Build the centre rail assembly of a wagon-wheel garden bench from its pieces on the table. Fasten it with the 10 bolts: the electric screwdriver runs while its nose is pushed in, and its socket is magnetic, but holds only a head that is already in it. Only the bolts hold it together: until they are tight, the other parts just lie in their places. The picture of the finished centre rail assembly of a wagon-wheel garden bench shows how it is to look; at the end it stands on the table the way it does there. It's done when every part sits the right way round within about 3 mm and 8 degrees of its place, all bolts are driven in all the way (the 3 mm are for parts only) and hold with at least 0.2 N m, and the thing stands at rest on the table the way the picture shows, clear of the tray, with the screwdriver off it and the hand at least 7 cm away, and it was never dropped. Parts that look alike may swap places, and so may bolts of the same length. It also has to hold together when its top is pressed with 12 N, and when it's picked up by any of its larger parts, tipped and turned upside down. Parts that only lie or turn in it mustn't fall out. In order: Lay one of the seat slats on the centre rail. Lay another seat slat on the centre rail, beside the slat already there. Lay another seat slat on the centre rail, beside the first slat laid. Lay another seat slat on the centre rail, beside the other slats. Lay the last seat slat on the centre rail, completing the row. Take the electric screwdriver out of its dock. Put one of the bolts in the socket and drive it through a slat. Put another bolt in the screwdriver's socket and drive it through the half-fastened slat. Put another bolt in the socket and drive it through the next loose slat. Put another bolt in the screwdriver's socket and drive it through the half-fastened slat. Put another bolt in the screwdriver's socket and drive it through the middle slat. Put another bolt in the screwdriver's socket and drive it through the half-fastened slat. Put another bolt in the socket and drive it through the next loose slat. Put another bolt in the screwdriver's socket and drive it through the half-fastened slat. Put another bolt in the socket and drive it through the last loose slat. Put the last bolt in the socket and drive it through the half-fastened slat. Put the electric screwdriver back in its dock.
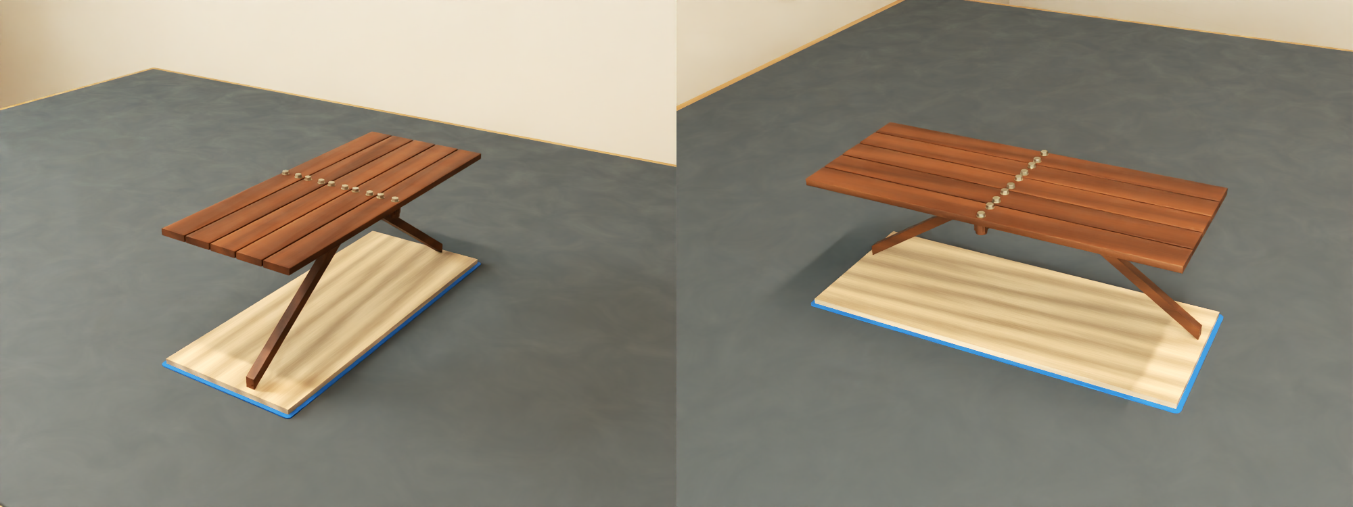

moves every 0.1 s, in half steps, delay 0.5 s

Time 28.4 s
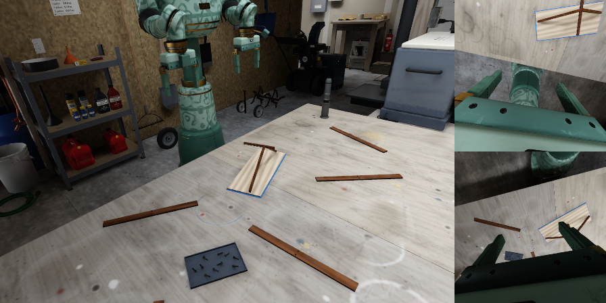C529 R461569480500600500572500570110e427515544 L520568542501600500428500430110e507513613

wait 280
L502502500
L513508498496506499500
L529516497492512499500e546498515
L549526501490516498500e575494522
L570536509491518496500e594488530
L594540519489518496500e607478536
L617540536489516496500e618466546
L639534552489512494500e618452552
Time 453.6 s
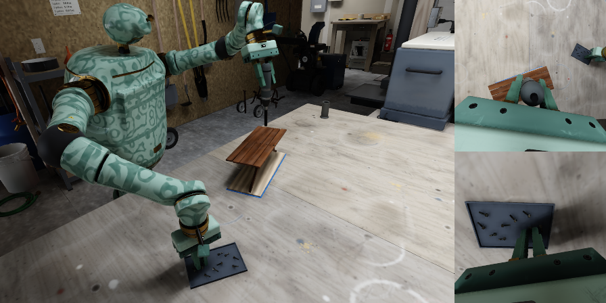C529 R476654370500600500415500447010e413564376 L532565467522591465415500447031e499545548

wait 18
R500498502500500500490
hold
hold
hold
R498500500
hold
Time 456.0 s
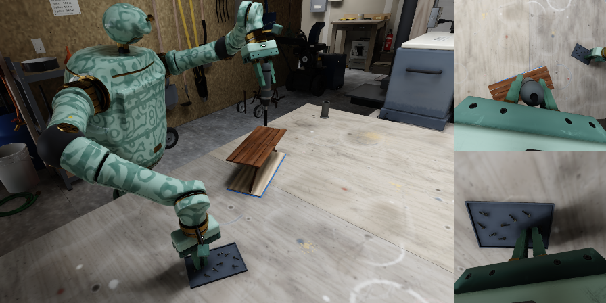C529 R476654370500600500415500447010e413564376 L532565467522591465415500447031e499545548

hold
hold
hold
hold
hold
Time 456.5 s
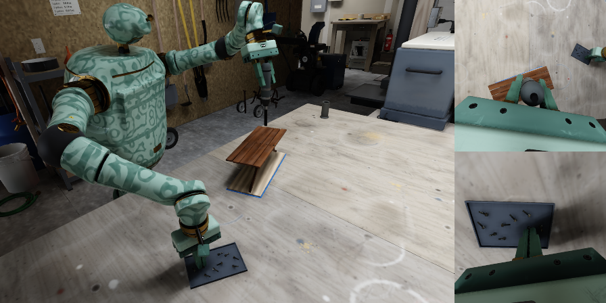C529 R476654370500600500415500447001e413564376 L532565467522591465415500447031e499545548

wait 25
R500490500
R500476500
R505460507498496498500
R507452516495492495500
R515452537492482488500
R525458564488472479500
R534462579484466475500
R541464585485462471500e496484499
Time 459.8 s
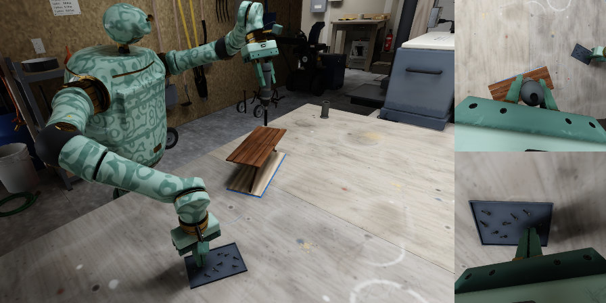C529 R476651370500600500416500446001e412564376 L532565467522591465415500447031e499545548

R545464586488460467500
R545466590488458463500
R544466592491458462500
R546464592493458460500
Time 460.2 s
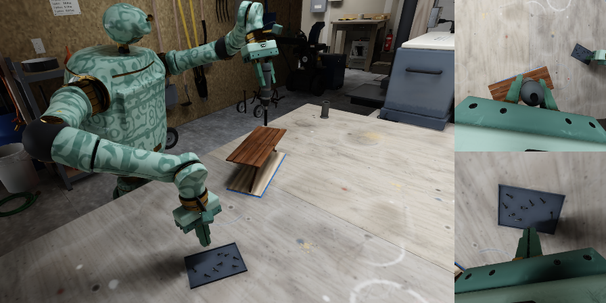C529 R480642380512599493425504434001e408559375 L532565467522591465415500447031e499545548

R547464590493458460500
R547466590495458458500
R544464593498458457500
R541462597498458455500
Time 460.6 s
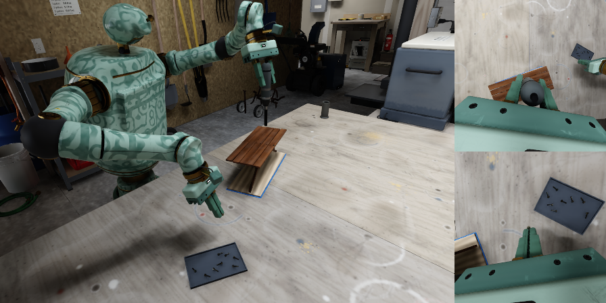C529 R490635398538592490450511414001e408558375 L532565467522591465415500447031e499545548

R541460599498458455500
R540460601500458453500
R541458597500460453500
R540458591500462453500
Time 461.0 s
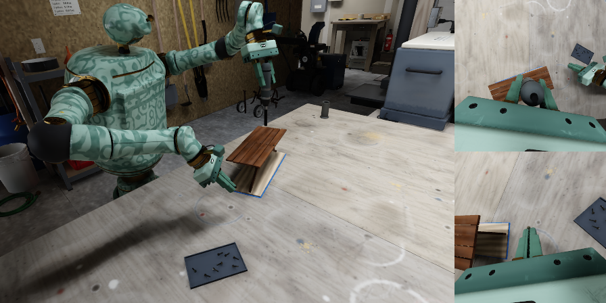C529 R501627417564577502483517403001e410561375 L532565467522591465415500447031e499545548

R539460586500464453500
R537462584500468455500
R537470576501474464500
R534480559500482476500
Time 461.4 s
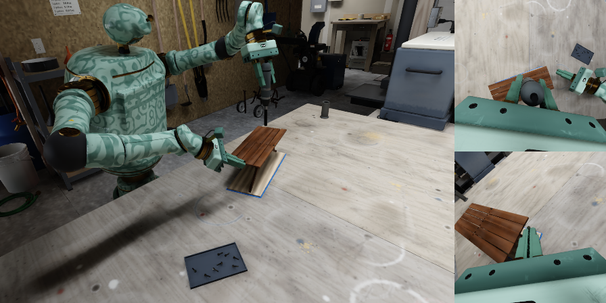C529 R510619438582553524519515403001e414567377 L532565467522591465415500447031e499545548

R534488545501490484500
R538494537500494490500
R539496532
R534498525500500498500
